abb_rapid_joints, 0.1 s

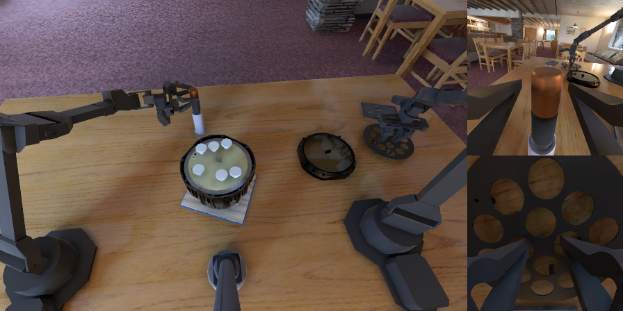R joints -30 14 112 0 54 -15, 385 -655 24, 1 0 -100, 25 97 0, 35. L joints 24 37 81 102 60 61, 538 65 175, 13 -99 -7, -99 -14 2, 54. Head -6 54. Camera -87 -7 659, 59 -6 -81, -10 -99 0
T_ROB_R: MoveAbsJ [-29.8,14.1,112.0,0.4,53.8,-15.5], vmax, fine, tool0;
T_ROB_R: g_MoveTo 34.5;
T_ROB_L: MoveAbsJ [24.3,37.3,80.6,102.3,60.0,61.3], vmax, fine, tool0;
T_ROB_L: g_MoveTo 54.4;
Set_head [-5.9,53.9];

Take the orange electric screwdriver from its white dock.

T_ROB_R: g_MoveTo 32.2;
T_ROB_L: MoveAbsJ [24.3,37.4,80.5,102.3,59.9,61.3], vmax, fine, tool0;
T_ROB_L: g_MoveTo 35.5;
